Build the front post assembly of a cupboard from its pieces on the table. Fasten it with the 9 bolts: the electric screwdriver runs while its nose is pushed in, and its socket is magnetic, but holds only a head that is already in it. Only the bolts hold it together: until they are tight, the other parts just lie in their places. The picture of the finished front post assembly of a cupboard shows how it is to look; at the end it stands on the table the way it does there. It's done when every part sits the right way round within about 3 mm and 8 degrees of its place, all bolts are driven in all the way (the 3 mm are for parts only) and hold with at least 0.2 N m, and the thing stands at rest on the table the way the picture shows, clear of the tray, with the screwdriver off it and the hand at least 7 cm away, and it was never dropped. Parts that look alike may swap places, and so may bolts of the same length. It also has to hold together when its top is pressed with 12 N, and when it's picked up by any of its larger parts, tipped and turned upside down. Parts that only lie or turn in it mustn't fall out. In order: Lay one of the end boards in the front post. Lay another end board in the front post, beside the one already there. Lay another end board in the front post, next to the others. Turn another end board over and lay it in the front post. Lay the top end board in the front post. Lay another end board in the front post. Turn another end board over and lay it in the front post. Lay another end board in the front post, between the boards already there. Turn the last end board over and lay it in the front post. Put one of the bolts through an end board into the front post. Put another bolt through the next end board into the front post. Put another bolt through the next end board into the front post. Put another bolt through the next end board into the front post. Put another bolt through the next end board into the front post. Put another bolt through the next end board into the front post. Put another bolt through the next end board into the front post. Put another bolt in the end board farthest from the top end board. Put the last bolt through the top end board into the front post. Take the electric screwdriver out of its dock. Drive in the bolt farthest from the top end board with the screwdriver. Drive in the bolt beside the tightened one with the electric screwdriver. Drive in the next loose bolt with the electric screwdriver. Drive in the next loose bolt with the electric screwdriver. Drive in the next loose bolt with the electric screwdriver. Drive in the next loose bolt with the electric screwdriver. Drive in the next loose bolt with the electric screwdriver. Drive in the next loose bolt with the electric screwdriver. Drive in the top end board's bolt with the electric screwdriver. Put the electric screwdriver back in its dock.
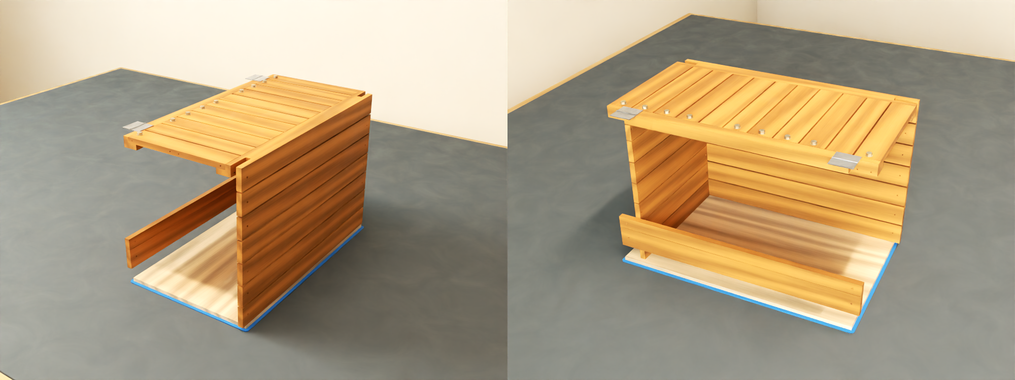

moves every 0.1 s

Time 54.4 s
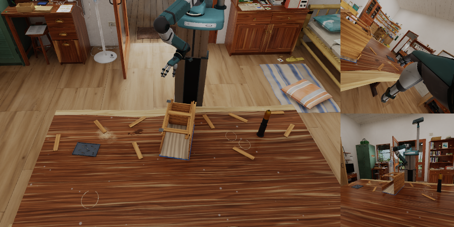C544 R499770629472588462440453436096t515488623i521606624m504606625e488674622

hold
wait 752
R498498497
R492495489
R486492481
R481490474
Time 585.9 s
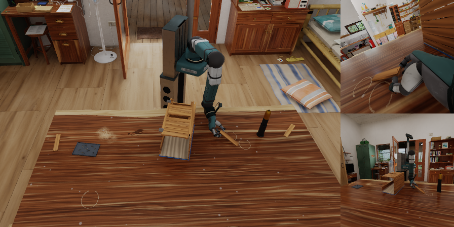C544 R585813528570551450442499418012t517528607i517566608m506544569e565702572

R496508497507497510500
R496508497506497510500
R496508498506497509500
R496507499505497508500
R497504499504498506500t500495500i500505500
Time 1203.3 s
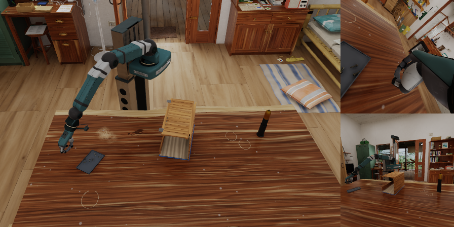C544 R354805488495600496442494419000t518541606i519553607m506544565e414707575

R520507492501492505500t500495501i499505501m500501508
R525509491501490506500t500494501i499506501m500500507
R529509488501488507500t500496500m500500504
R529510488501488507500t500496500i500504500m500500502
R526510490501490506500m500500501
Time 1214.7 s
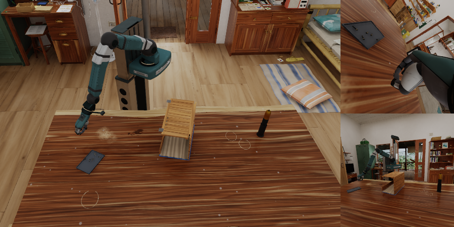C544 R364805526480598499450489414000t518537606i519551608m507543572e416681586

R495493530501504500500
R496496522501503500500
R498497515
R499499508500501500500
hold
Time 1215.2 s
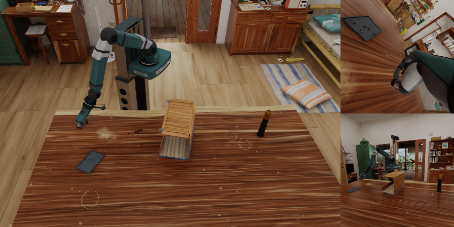C544 R363803535479598500446489416000t518537606i519551608m507543572e415676590

hold
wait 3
B500500501
R503500498 B497500509
R510500493500498500500 B491500524
R518500488500495500500 B484499540
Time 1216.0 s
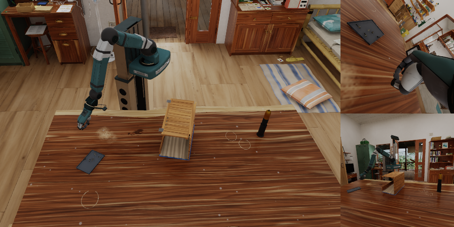C544 R368803531480598499451489414000t518537606i519551608m507543572e417676589

R523499486500494500500 B479499549
R523499488500495500500 B476499555
R519500492500496500500 B475499558
R513500496 B476499558
R505500499 B478500551
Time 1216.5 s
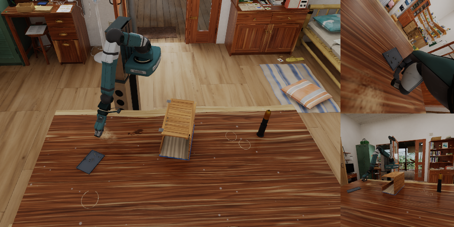C544 R396803516480598493480489403000t518537606i519551608m507543572e425676585

R496500501500501500500 B483500541
R486500503500503500500 B489500528
R478500504500505500500 B496500513
R474500505500505500500
R477500506500505500500
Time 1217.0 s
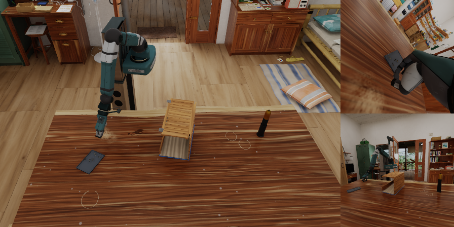C544 R394803516481598493482489402000t518537606i519551608m507543572e421676587

R485500504
R493500502500501500500
R497500501
R498500501
R498500501500501500500
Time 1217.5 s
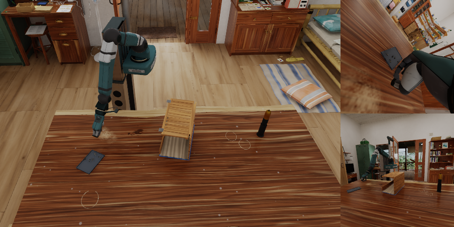C544 R391803517481598493480489403000t518537606i519551608m507543572e420676587

R498500501
hold
R500500500
hold
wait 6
R500502500500501499500
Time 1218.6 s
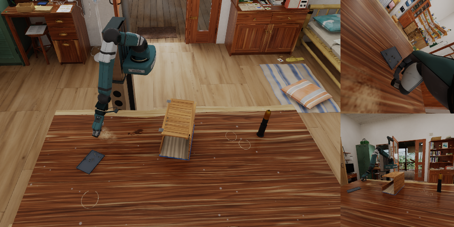C544 R391803517481598493479489403000t518537606i519551608m507543572e420676587

R499505500500503498500
R498509500500505496500
R498513500500507494500
R497515500500508493500
R496515500500508493500
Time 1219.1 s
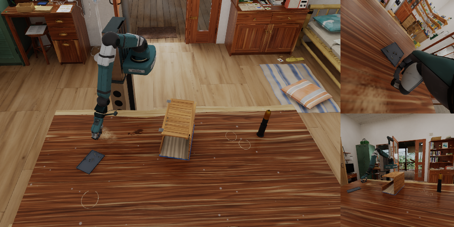C544 R390810517490599495467492406000t518537606i519551608m507543572e418681585

R497514501500508494500
R497513501500506495500
R498511500500504497500
R499509500499503498500
R500507500499502499500
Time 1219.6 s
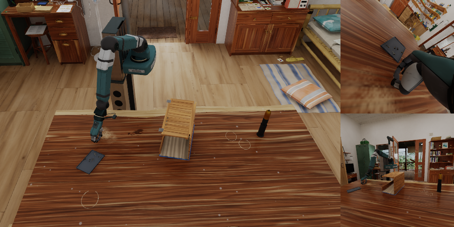C544 R389816517497600495458494409000t518537606i519551608m507543572e416686583

R500506500500501499500
R500507500
R500507500
R500507500
R500507500
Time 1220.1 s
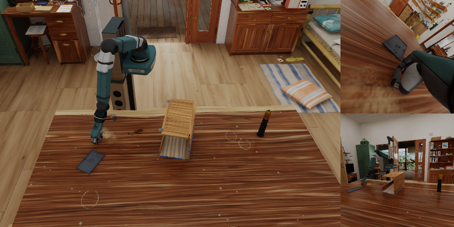C544 R389819517498600495458494409000t518537606i519551608m507543572e415689582

R500507500
hold
hold
hold
hold
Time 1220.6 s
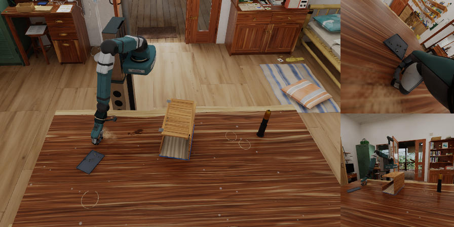C544 R389821517497600495458494409000t518538606i519551608m507543572e415690581

hold
hold
hold
hold
R501500500t500499500i500501500
Rt500497500i500503500
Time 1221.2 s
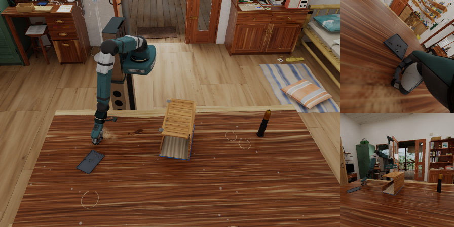C544 R389821517498600495458494409000t518537606i519551608m507543572e415690581

Rt500496500i499504500
Rt500499500i499506500m500500501
hold
Rm500500501
Rm500500501
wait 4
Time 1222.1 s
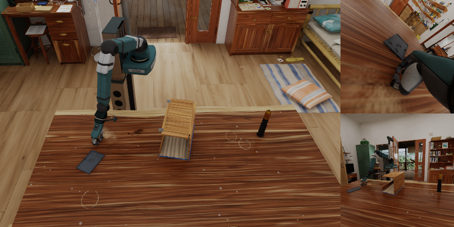C544 R389821517498600495458494409000t518536606i518558608m507543574e415690581

R500497500
R500494500
R500490500
R500488501
R500491501
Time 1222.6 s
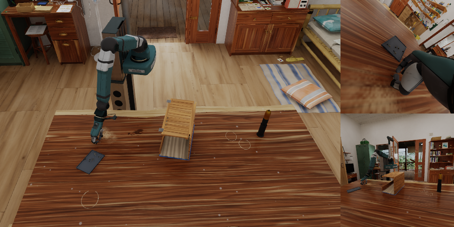C544 R389816517497600495458494409000t518536606i518558608m507543574e415687583

hold
hold
hold
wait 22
R497497501498502500500
R495493503495504500500
